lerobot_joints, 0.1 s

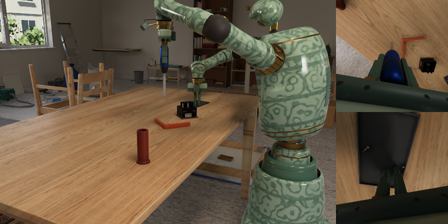R joints 104 34 -108 90 -115 86 109, 558 -182 16, -1 0 -100, -98 -21 1, 10. L joints 149 60 -113 92 -119 134 10, 497 388 321, 0 1 -100, 50 -87 -1, 34. Torso joints 209. Base. Camera -71 1533 427, 42 -87 -25, -90 -43 0
{"right_j1.pos": 103.8, "right_j2.pos": 34.0, "right_j3.pos": -107.8, "right_j4.pos": 90.2, "right_j5.pos": -115.2, "right_j6.pos": 85.5, "right_j7.pos": 109.4, "right_grip.pos": 9, "left_j1.pos": 148.5, "left_j2.pos": 60.5, "left_j3.pos": -112.8, "left_j4.pos": 91.7, "left_j5.pos": -118.6, "left_j6.pos": 134.2, "left_j7.pos": 10.2, "left_grip.pos": 31, "t1.pos": 208.6, "forward.pos": 0.0, "left.pos": 0.0, "turn_left.pos": 0.0}

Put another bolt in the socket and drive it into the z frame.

{"right_j1.pos": 104.1, "right_j2.pos": 34.3, "right_j3.pos": -107.8, "right_j4.pos": 90.8, "right_j5.pos": -115.2, "right_j6.pos": 85.8, "right_j7.pos": 109.6, "right_grip.pos": 9, "left_j1.pos": 148.6, "left_j2.pos": 60.4, "left_j3.pos": -112.8, "left_j4.pos": 91.7, "left_j5.pos": -118.6, "left_j6.pos": 134.3, "left_j7.pos": 10.1, "left_grip.pos": 0, "t1.pos": 208.7, "forward.pos": 0.0, "left.pos": 0.0, "turn_left.pos": 0.0}
